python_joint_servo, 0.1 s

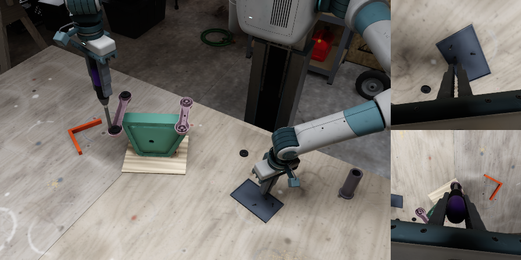R joints 103 28 -91 66 -82 99 -131, 740 -223 370, 0 -1 -100, -16 -99 1, 33. L joints 87 42 -116 99 -87 59 111, 566 236 44, -10 -13 -99, 84 -54 -2, 7. Torso joints 735. Base. Camera 1266 409 976, -61 -38 -70, -53 85 0
right.servo_j([1.793, 0.481, -1.592, 1.160, -1.428, 1.722, -2.292])
right.gripper.move(0.033)
left.servo_j([1.522, 0.741, -2.026, 1.726, -1.516, 1.038, 1.942])
left.gripper.move(0.007)
torso.move(0.735)
base.move(0.000, 0.000, 0.000)

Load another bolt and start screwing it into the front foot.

right.servo_j([1.794, 0.481, -1.592, 1.160, -1.428, 1.723, -2.292])
right.gripper.move(0.023)
left.servo_j([1.522, 0.732, -2.046, 1.752, -1.590, 1.022, 2.095])
left.gripper.move(0.009)
